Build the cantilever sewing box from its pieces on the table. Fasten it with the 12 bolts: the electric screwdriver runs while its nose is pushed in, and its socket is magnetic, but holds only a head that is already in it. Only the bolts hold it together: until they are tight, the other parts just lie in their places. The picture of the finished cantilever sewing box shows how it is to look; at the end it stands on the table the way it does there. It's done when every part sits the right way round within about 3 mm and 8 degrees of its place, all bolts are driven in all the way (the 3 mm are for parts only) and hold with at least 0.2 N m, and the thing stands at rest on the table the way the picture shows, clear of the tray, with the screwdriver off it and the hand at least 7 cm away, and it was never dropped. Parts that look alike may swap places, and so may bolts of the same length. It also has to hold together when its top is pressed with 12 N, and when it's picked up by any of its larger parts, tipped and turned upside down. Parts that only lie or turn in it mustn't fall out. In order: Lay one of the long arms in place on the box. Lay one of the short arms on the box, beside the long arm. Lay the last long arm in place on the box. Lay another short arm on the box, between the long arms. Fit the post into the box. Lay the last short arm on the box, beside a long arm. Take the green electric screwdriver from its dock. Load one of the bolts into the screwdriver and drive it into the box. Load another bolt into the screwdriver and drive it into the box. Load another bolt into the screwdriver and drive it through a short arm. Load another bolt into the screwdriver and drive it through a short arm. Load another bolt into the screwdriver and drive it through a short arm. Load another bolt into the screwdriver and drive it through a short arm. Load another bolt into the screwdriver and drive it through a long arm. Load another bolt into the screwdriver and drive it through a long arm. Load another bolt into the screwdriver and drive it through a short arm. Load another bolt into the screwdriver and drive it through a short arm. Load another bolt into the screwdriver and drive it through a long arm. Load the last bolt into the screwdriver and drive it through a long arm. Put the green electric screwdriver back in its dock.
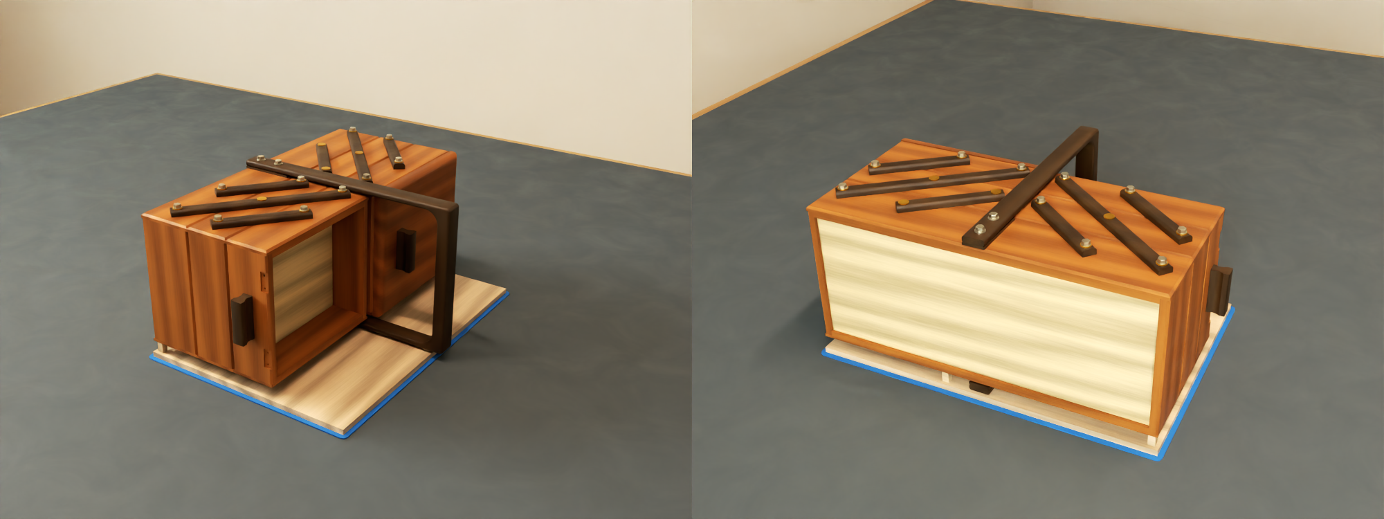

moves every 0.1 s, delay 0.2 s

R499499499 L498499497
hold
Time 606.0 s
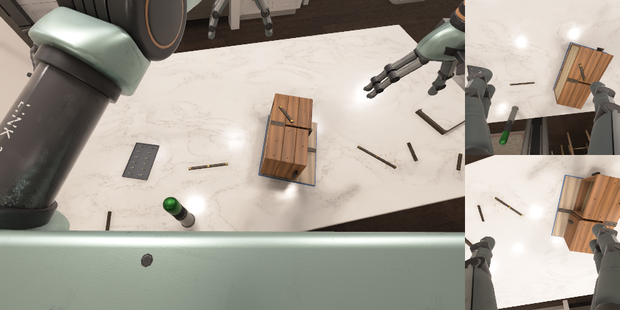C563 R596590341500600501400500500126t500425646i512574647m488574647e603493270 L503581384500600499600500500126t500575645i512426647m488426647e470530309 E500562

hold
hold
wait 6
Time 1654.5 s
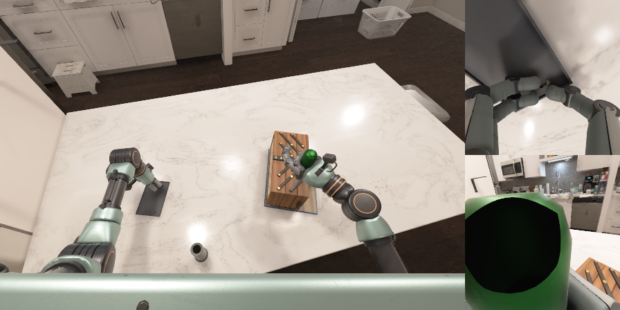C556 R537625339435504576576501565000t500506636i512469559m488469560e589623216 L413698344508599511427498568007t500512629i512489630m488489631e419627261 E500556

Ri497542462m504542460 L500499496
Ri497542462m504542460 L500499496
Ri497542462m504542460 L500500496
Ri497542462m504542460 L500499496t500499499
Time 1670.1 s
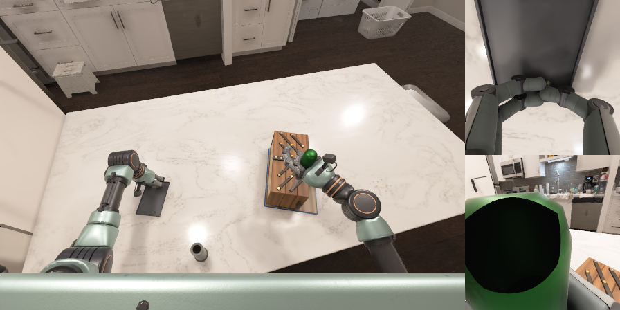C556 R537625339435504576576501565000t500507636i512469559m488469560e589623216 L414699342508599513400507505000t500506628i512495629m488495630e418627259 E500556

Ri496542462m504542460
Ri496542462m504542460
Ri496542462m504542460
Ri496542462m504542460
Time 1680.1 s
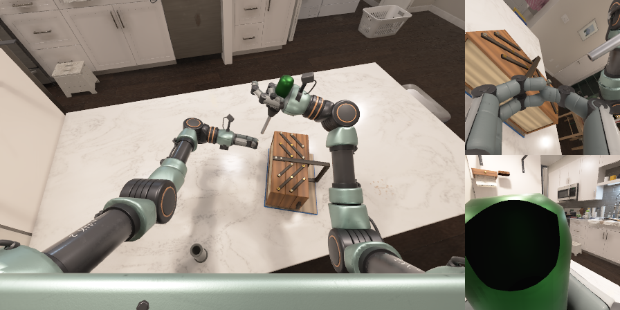C557 R510589363408485535536498593000t500506636i512469559m488469560e566626269 L520645359598517487504427432000t500506628i512496629m488495630e451610291 E500556

R505508506497516501500i496542462m504542460 L500497498
R505507505498514500500i496542462m504542460 L500497498
R503505504499511500500i496542462m504542460 L499497499
R501504502499507500500t500508496i496542462m504542460 L499497499
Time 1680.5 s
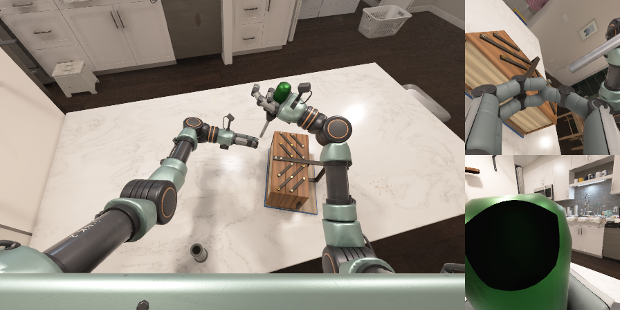C557 R513594368419485556556503582000t500506637i512470559m488469560e562629260 L521644360598517487504427432000t500506628i512496629m488495630e451610291 E500556

R500502501i496542462m504542460 L499496499
R500500500499501499500i496542462m504542460
Ri496542462m504542460
Ri496542462m504542460
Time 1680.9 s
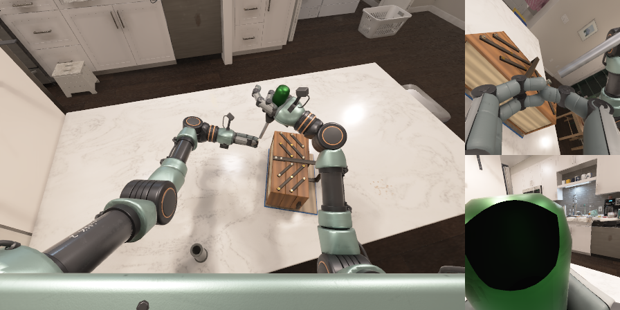C557 R514596369424485563563504577000t500506637i512470559m488469560e559630256 L520643360598517487504427432000t500506628i512496629m488495630e452610291 E500556

Ri496542462m504542460
R499498498499500500500i496542462m504542460
Ri496542462m504542460
Ri496542462m504542460
Rt500508495i496542462m504542460
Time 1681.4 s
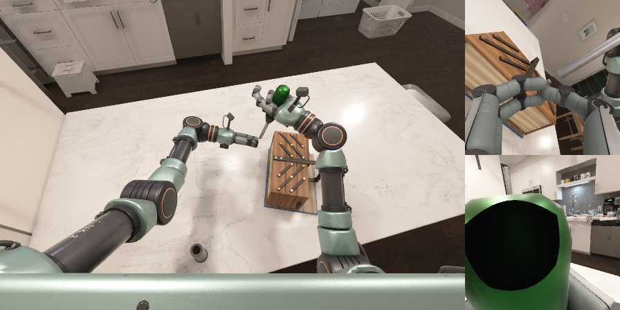C557 R514596369424485564564504577000t500506637i512470559m488469560e558630256 L520643360598517487504427432000t500506628i512496629m488495630e451610291 E500556

Ri496542462m504542460
Ri496542462m504542460
Ri496542462m504542460
Ri496542462m504542460
Ri496542462m504542460
Ri496542462m504542460
Rt500507497i496542462m504542460
Ri496542462m504542460
Ri496542462m504542460
Ri496542462m504542460
Ri496542462m504542460
Ri496542462m504542460
Ri496542462m504542460
Rt500507497i496542462m504542460
Ri496542462m504542460
Ri496542462m504542460
Ri496542462m504542460
Ri496542462m504542460
Ri496542462m504542460
Rt500508497i496542462m504542460
Ri496542462m504542460
Ri496542462m504542460
Ri496542462m504542460
Ri496542462m504542460
Ri496542462m504542460
Ri496542462m504542460
Rt500509495i496542462m504542460
Ri496542462m504542460
Ri496542462m504542460
Ri496542462m504542460
Ri496542462m504542460 L500496498
Ri496542462m504542460 L501493498500501500500
Ri496542462m504542460 L502492497
Ri496542462m504542460 L502492498500501500500
